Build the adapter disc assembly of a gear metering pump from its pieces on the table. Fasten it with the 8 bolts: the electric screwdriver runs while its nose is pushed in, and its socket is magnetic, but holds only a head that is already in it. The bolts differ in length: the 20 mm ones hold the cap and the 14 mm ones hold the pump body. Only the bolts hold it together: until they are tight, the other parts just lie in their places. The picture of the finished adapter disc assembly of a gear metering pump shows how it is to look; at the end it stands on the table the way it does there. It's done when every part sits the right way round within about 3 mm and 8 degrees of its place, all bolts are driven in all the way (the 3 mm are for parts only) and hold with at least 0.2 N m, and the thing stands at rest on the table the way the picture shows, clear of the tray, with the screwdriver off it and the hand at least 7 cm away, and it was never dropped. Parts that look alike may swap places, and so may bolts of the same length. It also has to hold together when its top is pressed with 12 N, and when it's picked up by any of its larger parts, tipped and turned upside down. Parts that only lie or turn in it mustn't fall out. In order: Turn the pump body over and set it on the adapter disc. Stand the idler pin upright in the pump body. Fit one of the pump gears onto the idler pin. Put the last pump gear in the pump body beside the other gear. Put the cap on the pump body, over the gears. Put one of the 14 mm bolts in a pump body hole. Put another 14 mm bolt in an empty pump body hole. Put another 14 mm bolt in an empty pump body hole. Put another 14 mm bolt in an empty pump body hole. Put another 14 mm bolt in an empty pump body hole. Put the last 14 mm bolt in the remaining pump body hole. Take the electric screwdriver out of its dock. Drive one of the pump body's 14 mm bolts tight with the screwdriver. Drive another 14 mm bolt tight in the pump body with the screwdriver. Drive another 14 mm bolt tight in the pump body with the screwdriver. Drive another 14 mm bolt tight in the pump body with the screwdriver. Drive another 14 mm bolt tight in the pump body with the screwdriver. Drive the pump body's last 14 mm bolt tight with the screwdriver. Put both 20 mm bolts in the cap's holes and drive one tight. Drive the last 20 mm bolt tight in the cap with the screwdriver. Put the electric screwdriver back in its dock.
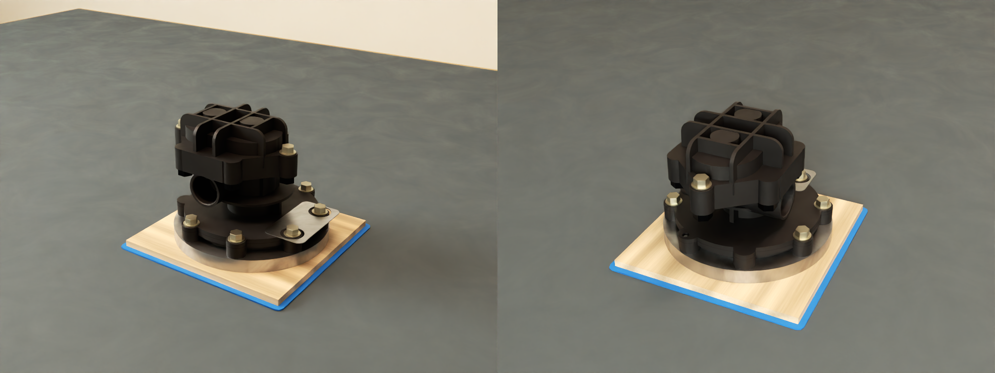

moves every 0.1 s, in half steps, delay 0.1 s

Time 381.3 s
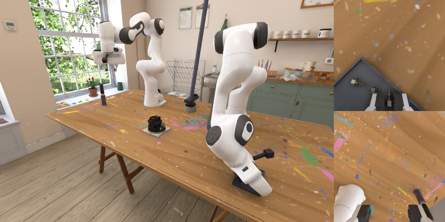C522 R406540526500600500400500498047e469464626 L590622371571571505507500400010e579494441

L494456503502502500500
L485438507508508501500
L465436517516516501500
L442444529524526502500
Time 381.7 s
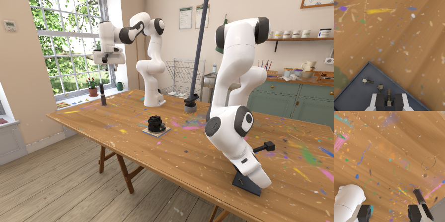C522 R406540526500600500400500498047e469464626 L588612373570571505503504400010e581489445

L425458540532534501500
L421470543536538501500
L422482545538538503500
L420488545538538503500
